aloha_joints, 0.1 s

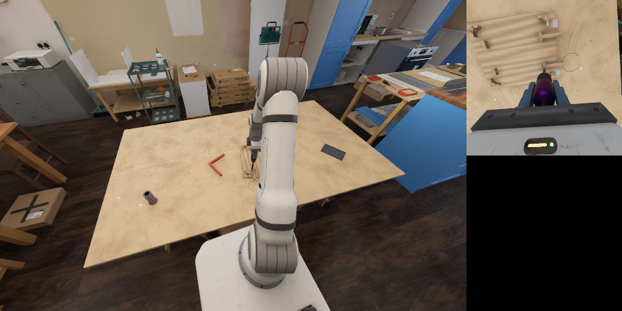R joints 20 34 110 -4 36 -87, 531 -180 173, -1 -4 -100, -94 33 0, 35. Torso joints 554. Base. Head -19 48. Camera -1 125 824, 64 -21 -74, -32 -95 0
[0.345, 0.596, 1.919, -0.073, 0.630, -1.525, 0.32, 0.554, 0.000, 0.000, 0.000, -0.324, 0.836]

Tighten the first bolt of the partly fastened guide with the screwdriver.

[0.345, 0.600, 1.918, -0.072, 0.627, -1.526, 0.00, 0.554, 0.000, 0.000, 0.001, -0.321, 0.836]
